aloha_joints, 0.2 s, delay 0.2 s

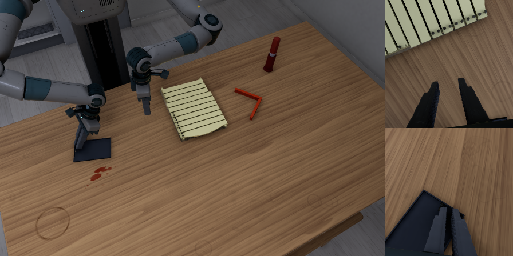R joints 87 32 -117 107 -110 92 -15, 555 -284 20, 5 -50 -87, -99 -10 0, 10. L joints 74 18 -77 99 -105 100 148, 576 20 116, 0 0 -100, 94 -34 0, 36. Torso joints 681. Base. Camera 1363 -198 1133, -50 27 -82, 46 89 2
[1.285, 0.308, -1.339, 1.730, -1.824, 1.749, 2.591, 0.28, 1.525, 0.556, -2.050, 1.872, -1.925, 1.607, -0.266, 0.08, 0.681, 0.000, 0.000, 0.000]

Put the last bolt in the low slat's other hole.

[1.285, 0.308, -1.339, 1.730, -1.824, 1.749, 2.591, 0.28, 1.534, 0.560, -2.046, 1.880, -1.917, 1.614, -0.267, 0.08, 0.681, 0.000, 0.000, 0.000]
